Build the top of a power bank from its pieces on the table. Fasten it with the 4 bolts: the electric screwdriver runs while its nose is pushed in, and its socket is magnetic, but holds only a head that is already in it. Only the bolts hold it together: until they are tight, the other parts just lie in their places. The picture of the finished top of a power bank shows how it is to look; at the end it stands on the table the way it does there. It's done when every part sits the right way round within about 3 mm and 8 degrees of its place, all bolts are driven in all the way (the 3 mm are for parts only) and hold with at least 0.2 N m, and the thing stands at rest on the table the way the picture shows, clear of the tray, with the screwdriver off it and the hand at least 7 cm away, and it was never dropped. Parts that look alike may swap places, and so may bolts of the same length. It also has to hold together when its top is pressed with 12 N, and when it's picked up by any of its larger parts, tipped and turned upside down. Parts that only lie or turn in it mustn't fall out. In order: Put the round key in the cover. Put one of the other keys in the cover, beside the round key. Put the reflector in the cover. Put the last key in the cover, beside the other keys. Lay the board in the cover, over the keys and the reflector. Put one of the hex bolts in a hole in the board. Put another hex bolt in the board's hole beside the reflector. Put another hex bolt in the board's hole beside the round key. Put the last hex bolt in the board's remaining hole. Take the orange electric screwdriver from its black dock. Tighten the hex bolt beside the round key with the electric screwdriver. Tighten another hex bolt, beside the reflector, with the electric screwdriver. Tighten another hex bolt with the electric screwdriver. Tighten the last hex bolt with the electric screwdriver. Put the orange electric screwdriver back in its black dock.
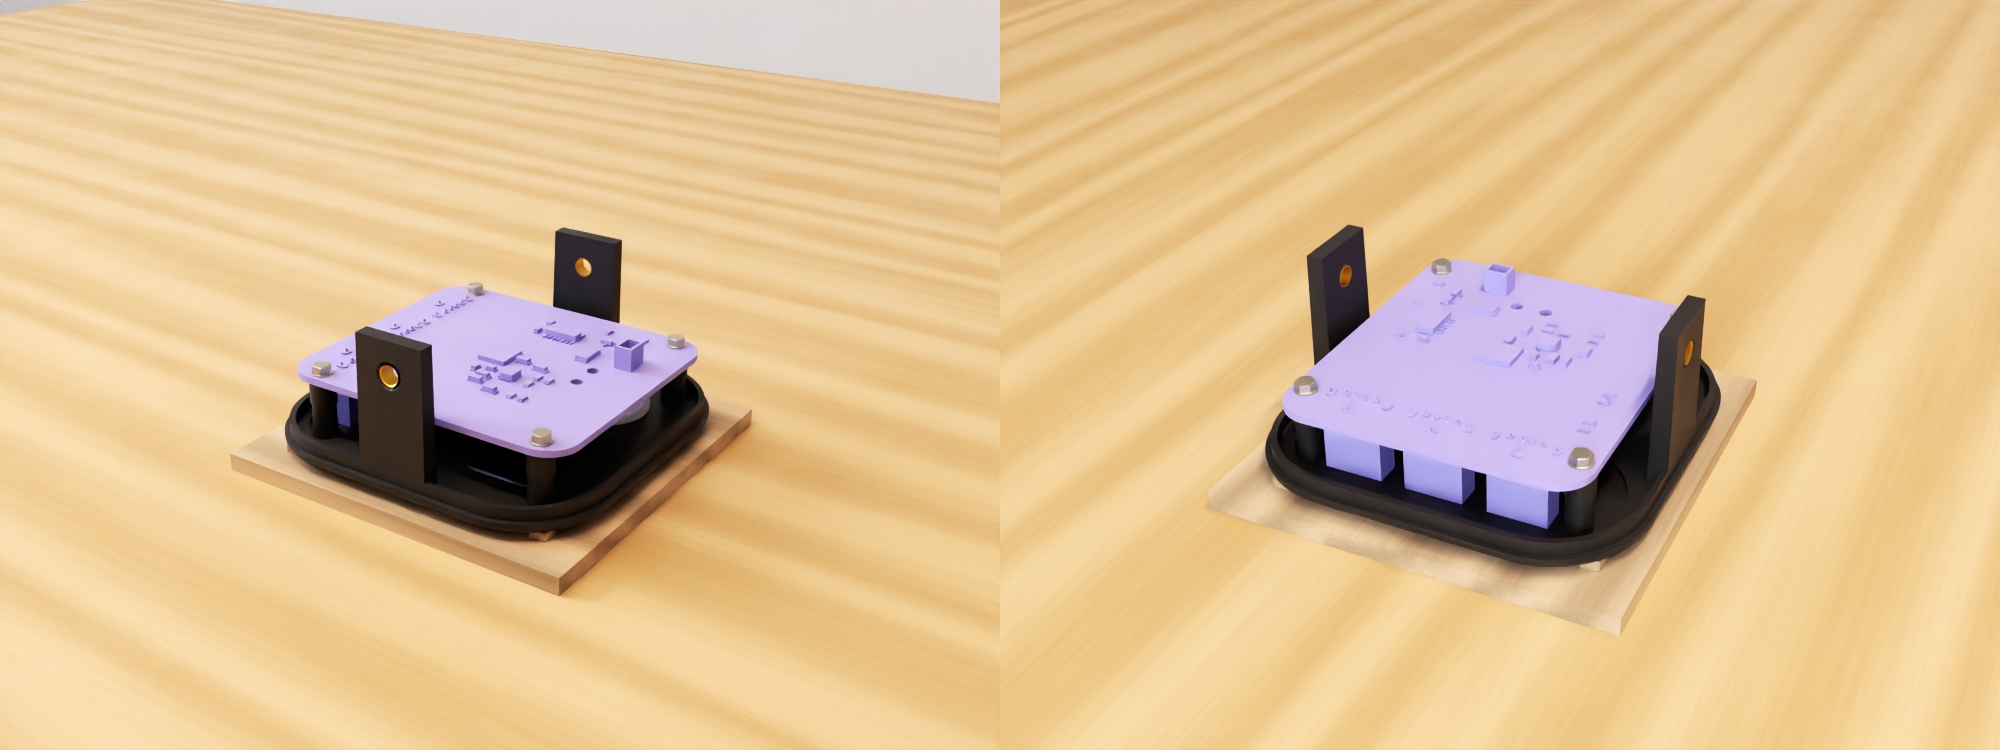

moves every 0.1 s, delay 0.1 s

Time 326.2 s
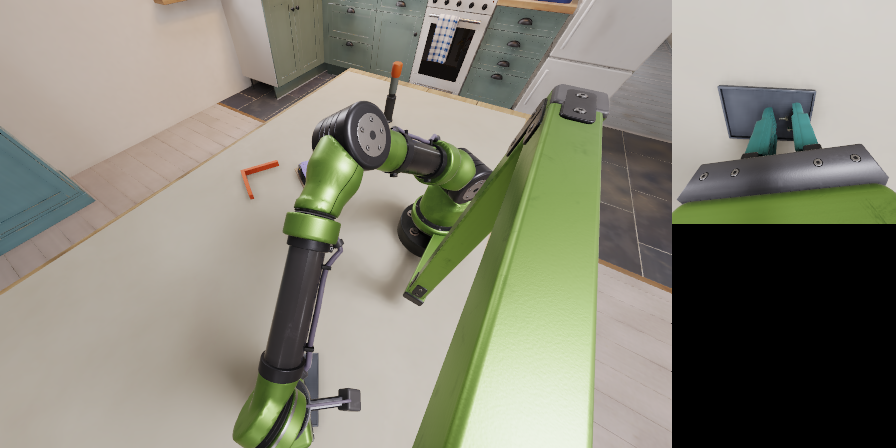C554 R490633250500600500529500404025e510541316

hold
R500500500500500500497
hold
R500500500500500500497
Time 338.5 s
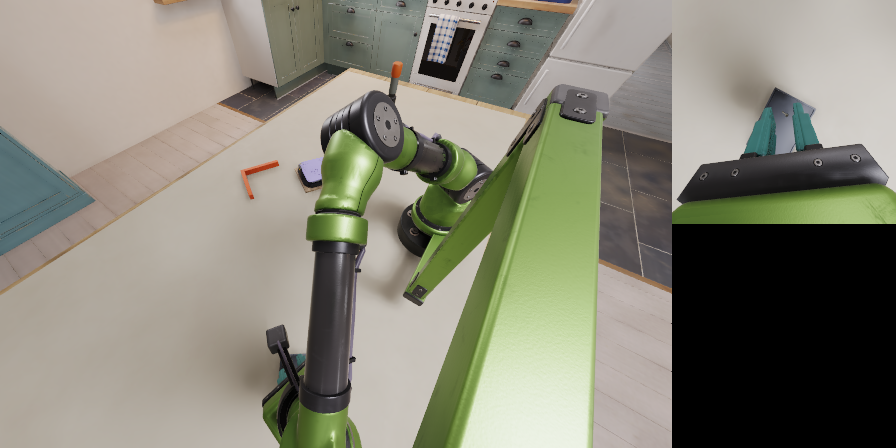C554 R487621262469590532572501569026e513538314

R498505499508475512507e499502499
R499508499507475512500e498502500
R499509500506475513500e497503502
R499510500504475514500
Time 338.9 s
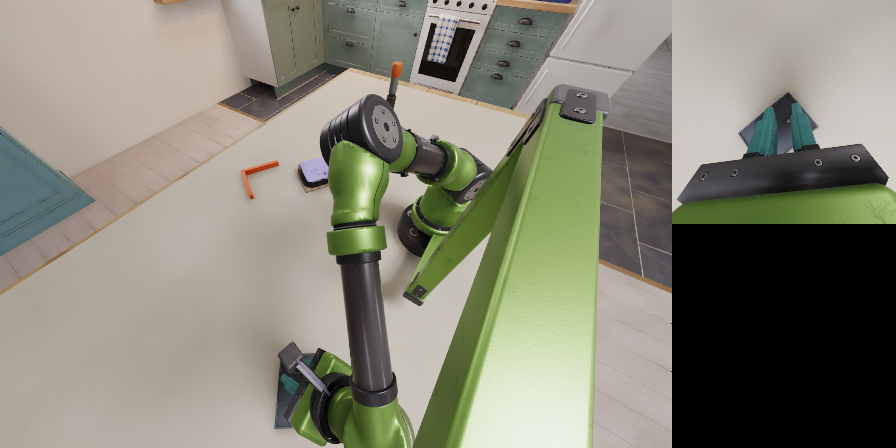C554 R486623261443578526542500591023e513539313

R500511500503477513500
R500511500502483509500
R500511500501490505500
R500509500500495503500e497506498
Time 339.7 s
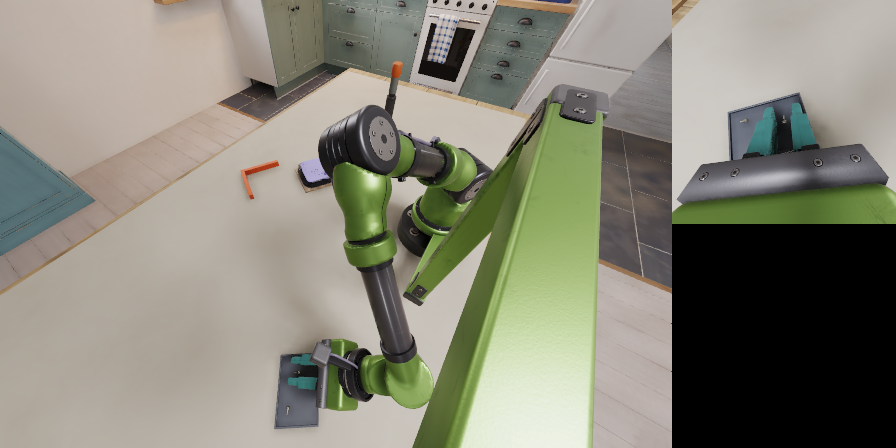C554 R486630261422563504506500600023e513541312

hold
hold
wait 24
R500501500500499500497
hold
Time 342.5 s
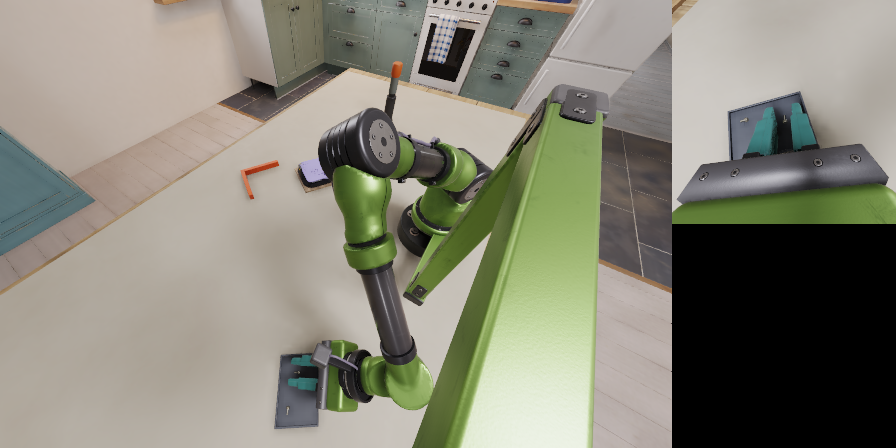C554 R486631261422563504505500600023e513541311

hold
R500501500500500500497
hold
R499501500500500499497
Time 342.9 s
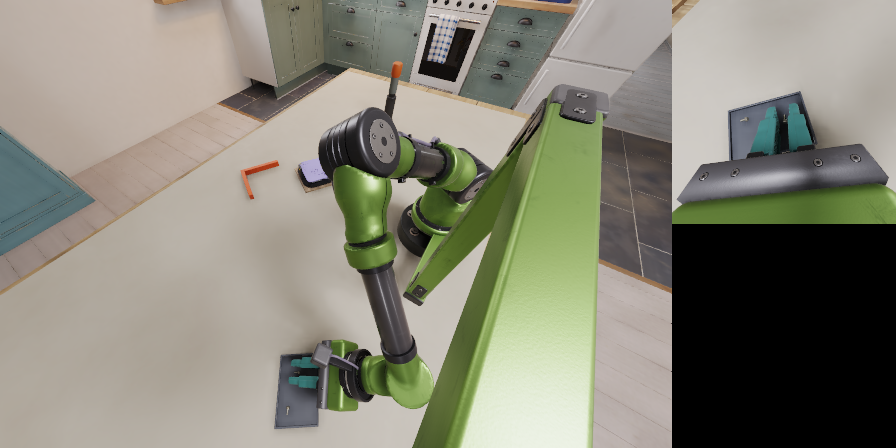C554 R486631261422562504505500600017e513541311

hold
R500501500500501500497
hold
R500501500500500500497
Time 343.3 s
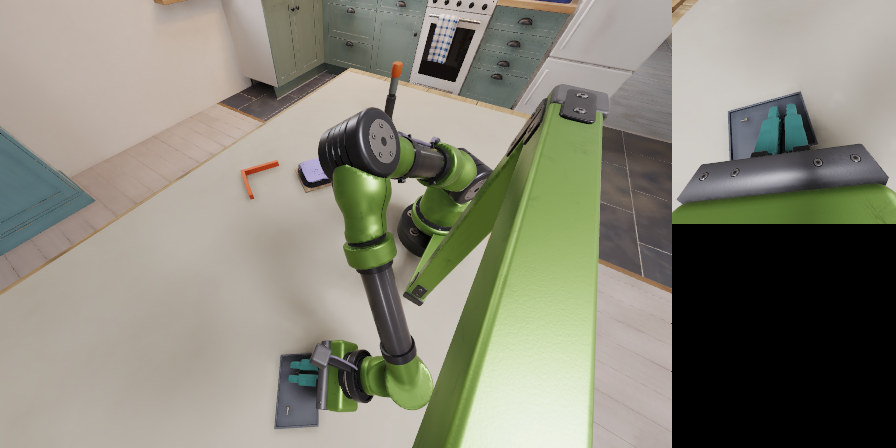C554 R486631261422563504506500600011e513541311

hold
hold
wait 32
Re505495497
Re510491494
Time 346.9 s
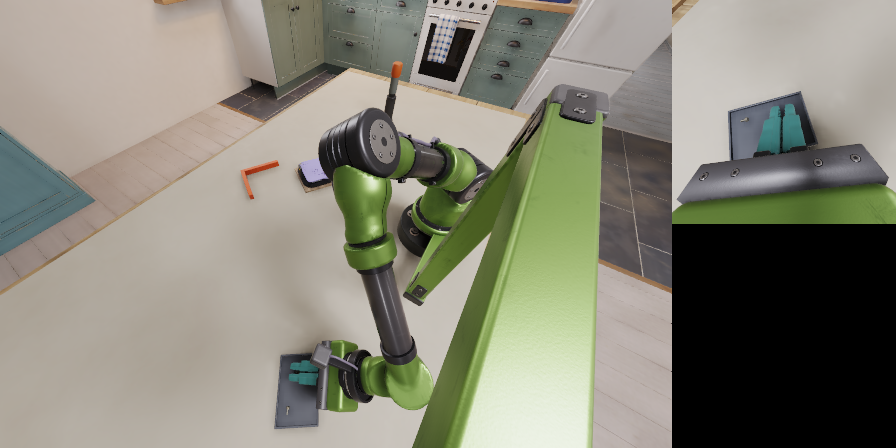C554 R486631261422563504505500600007e513541311

R500498500
R500492501
R499484506500501499500
R497477517500503498500
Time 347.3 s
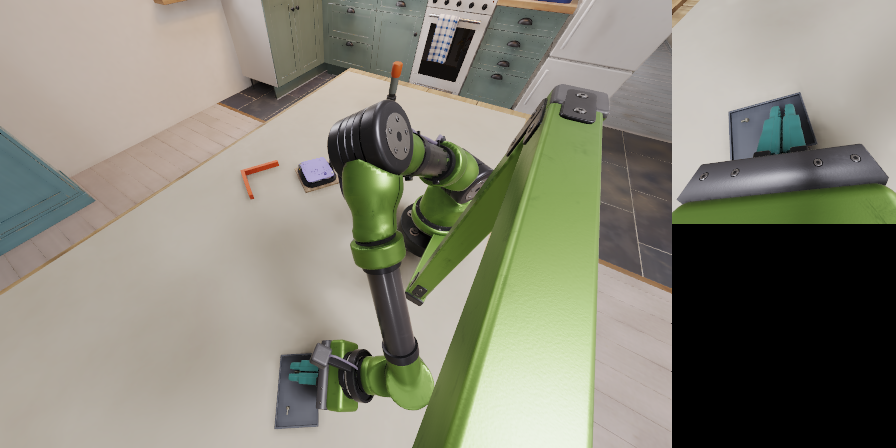C554 R486629261422563504505500600007e516537310

R495474530499507497500
R496477542499513494500
R496481549498519491500
R495484552497524488500
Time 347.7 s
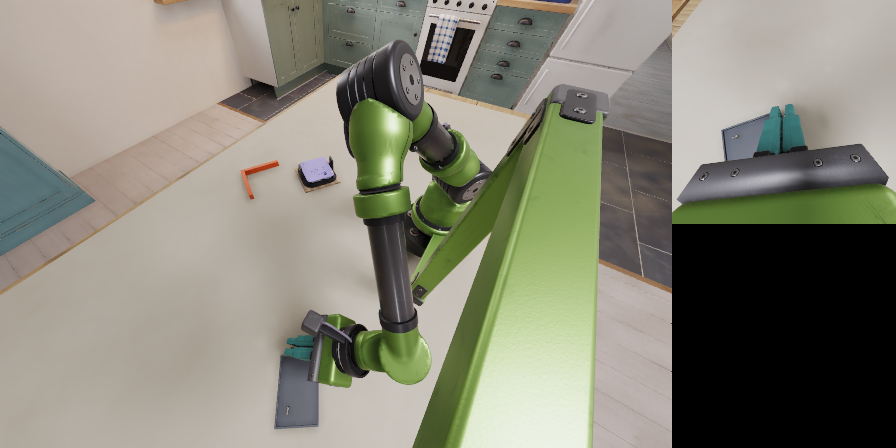C554 R484619275428568514519500598007e519525326

R495487553495527487500
R496490552494529488500
R497491552493529488500
R499492552492529489500e509493541
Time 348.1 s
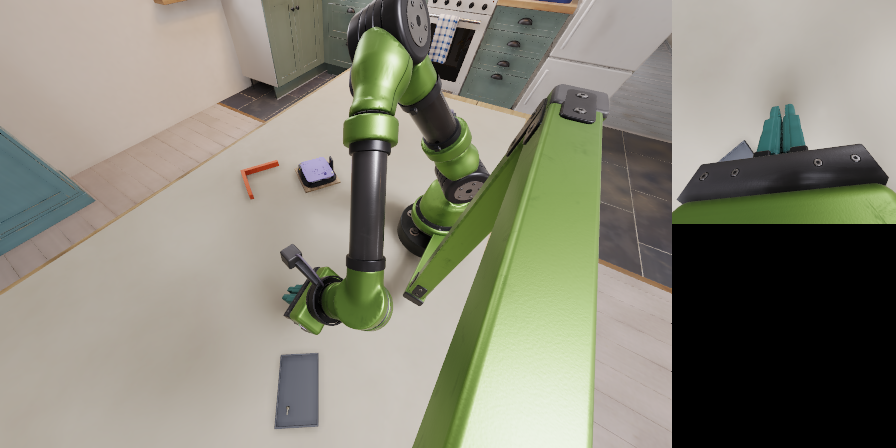C554 R482613298451581532556501583007e522519343

R501492553490528490500
R503492553489528491500
R503492554489528492500e522493541
R502493554489528494500
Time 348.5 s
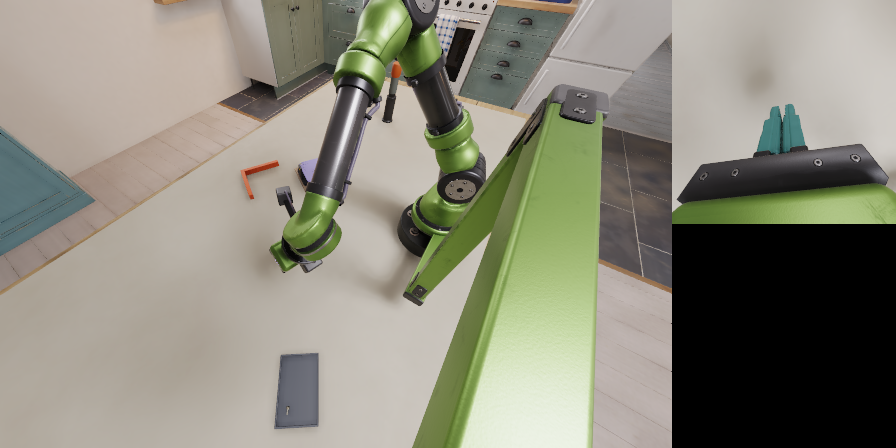C554 R483610318475591534582501557007e527517357

R502495553488528495500
R503497552487527496500
R504497552487527498500e528502535
R504497551487528499500
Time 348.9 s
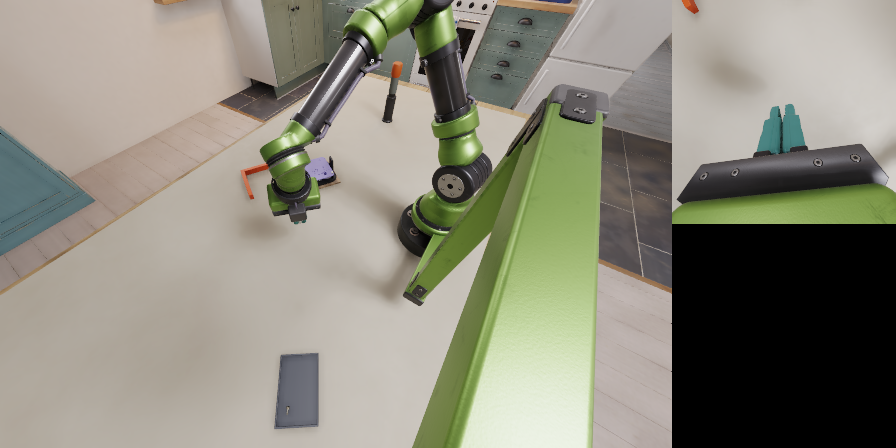C554 R484608343496598520599501514007e541516376

R505498551487528500500
R506499551487527502500
R506500551488527504500
R507500551488527505500e535510525
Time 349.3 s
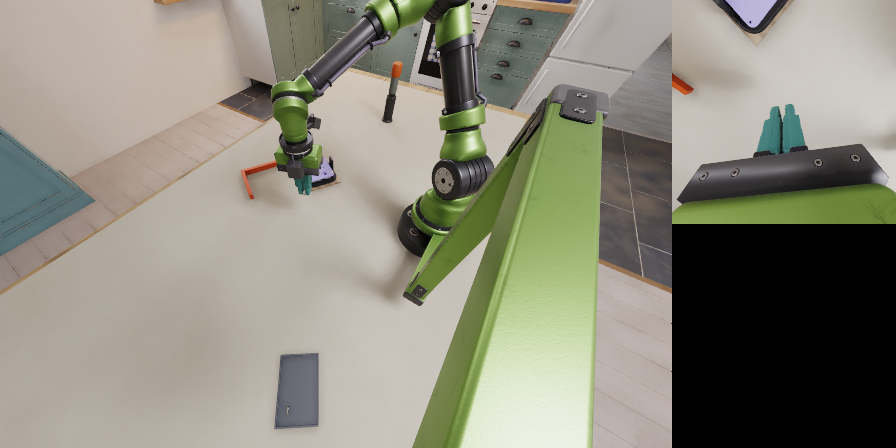C554 R486607365499600500596501473007e555518388

R508500552488527505500
R509502551489527507500e535509516
R510505549489527508500e525493493
R510507546491525508500e510480475
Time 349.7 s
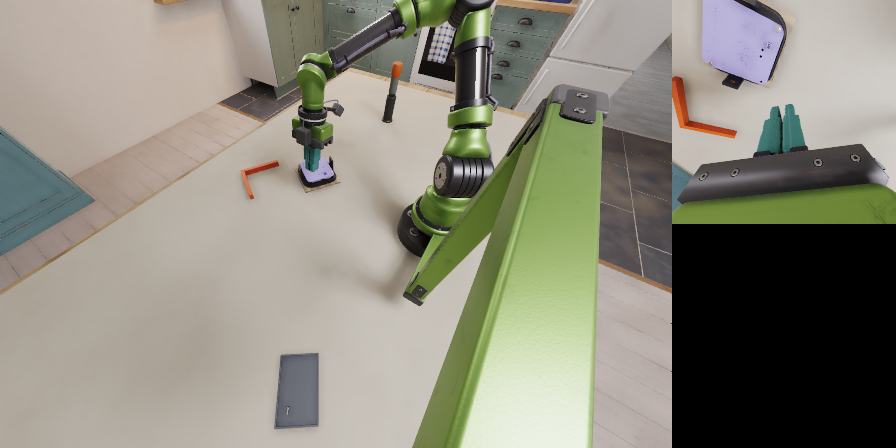C554 R489607384489598486581501441007e567521395

R508506546493524509500e501482475
R510509547494523509500e501492488
R512514547495521509500e502501501
R510519539497515507500e500506509
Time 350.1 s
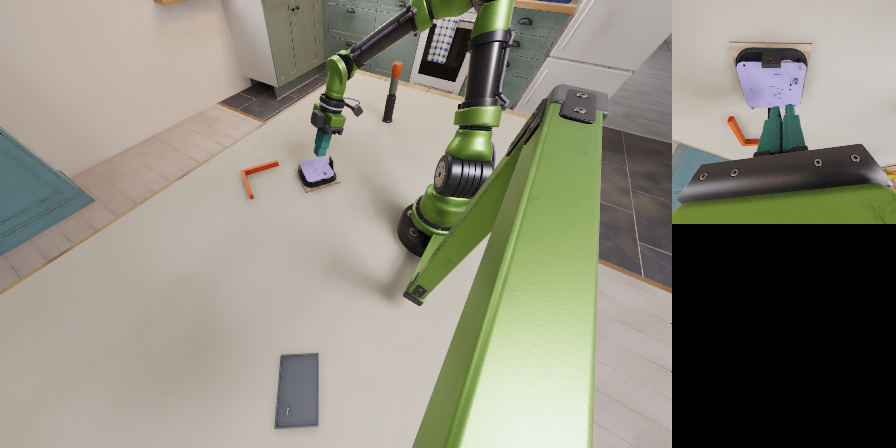C554 R493610404471594481554500416007e570515388

R508523529498509504500e496509513
R505523518499505502500
R503520509e493507509
R501514503
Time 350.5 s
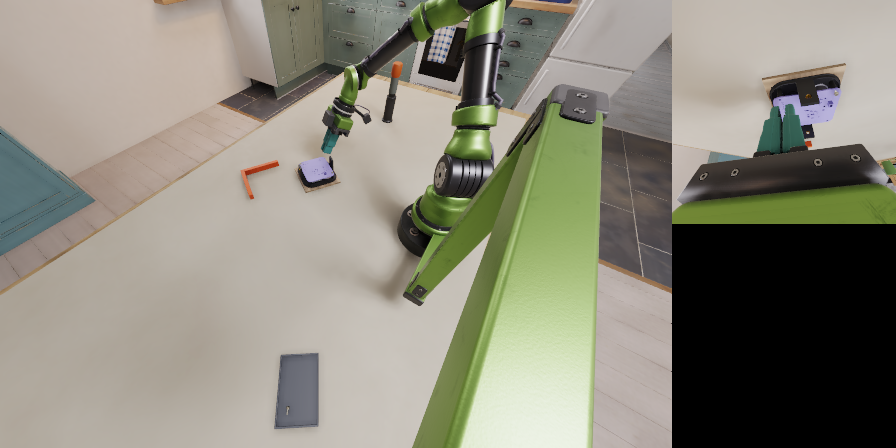C554 R496619418461591483540500408007e569519393

R500509501e493501501
R500505500
R500503500
hold
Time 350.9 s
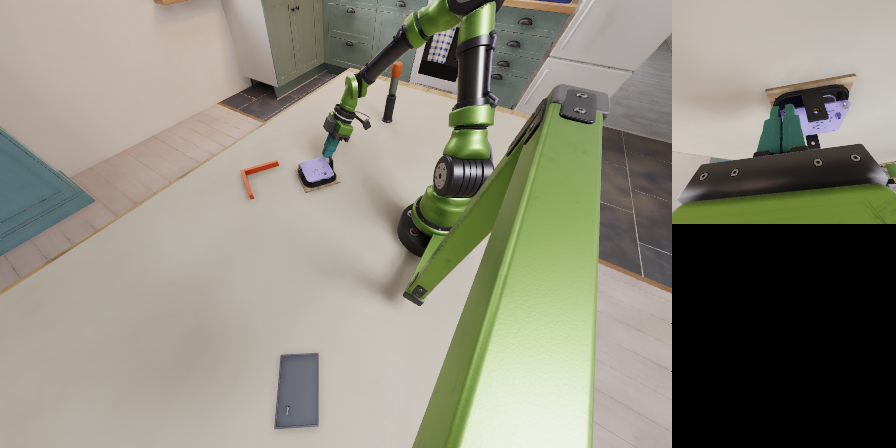C554 R496624418461591484540501408007e566520394

hold
hold
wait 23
R500500499e496498497
R500501499
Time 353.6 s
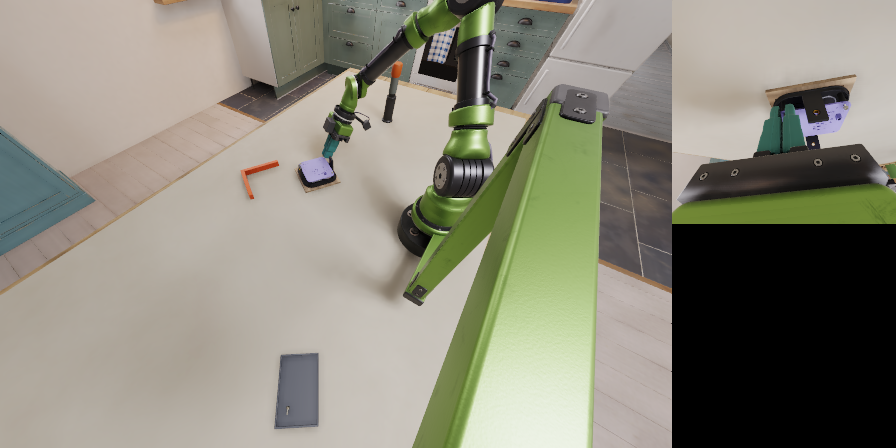C554 R496624418461591484540501408007e566520394

R499502500
R499503500e495500499
R500503500
R500503499
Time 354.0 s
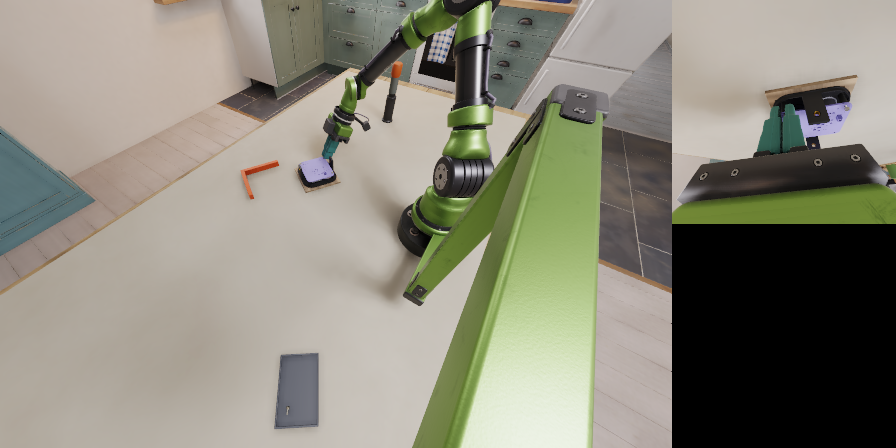C554 R496625418461591484540501408007e565520394

hold
hold
hold
hold
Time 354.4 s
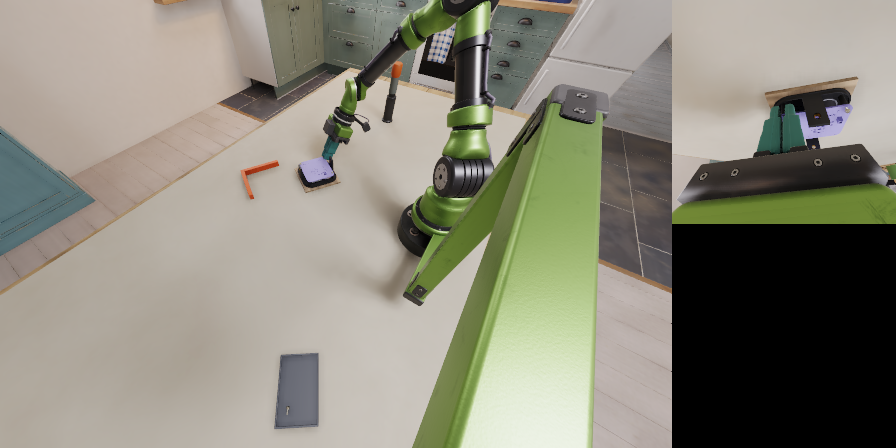C554 R496626418461591484540501408007e564520394

hold
hold
hold
hold
